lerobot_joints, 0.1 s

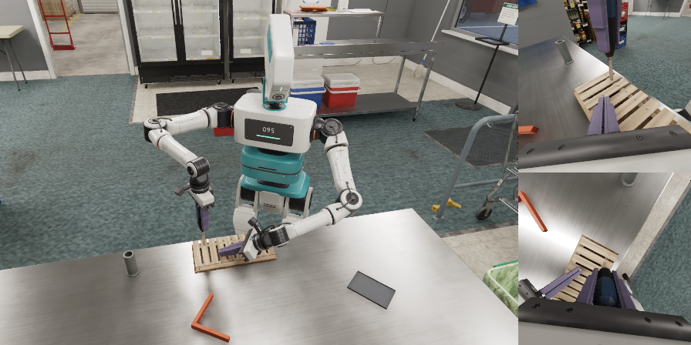R joints 94 39 -96 101 -88 85 102, 461 -164 137, 1 0 -100, -64 -77 0, 30. L joints 55 26 -76 78 -72 44 -63, 490 -73 41, 1 -82 -57, -100 0 0, 2. Torso joints 340. Base. Camera 1360 302 1035, -80 -22 -55, -28 96 3
{"right_j1.pos": 93.7, "right_j2.pos": 39.0, "right_j3.pos": -96.4, "right_j4.pos": 101.4, "right_j5.pos": -88.1, "right_j6.pos": 85.4, "right_j7.pos": 102.3, "right_grip.pos": 24, "left_j1.pos": 55.1, "left_j2.pos": 25.5, "left_j3.pos": -76.2, "left_j4.pos": 77.8, "left_j5.pos": -72.0, "left_j6.pos": 43.9, "left_j7.pos": -63.5, "left_grip.pos": 1, "t1.pos": 339.7, "forward.pos": 0.0, "left.pos": 0.0, "turn_left.pos": 0.0}

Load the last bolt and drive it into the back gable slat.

{"right_j1.pos": 94.4, "right_j2.pos": 39.2, "right_j3.pos": -95.9, "right_j4.pos": 101.6, "right_j5.pos": -87.2, "right_j6.pos": 86.2, "right_j7.pos": 102.2, "right_grip.pos": 0, "left_j1.pos": 55.1, "left_j2.pos": 25.5, "left_j3.pos": -76.5, "left_j4.pos": 77.8, "left_j5.pos": -72.3, "left_j6.pos": 43.9, "left_j7.pos": -63.1, "left_grip.pos": 0, "t1.pos": 339.4, "forward.pos": 0.0, "left.pos": 0.1, "turn_left.pos": 0.0}
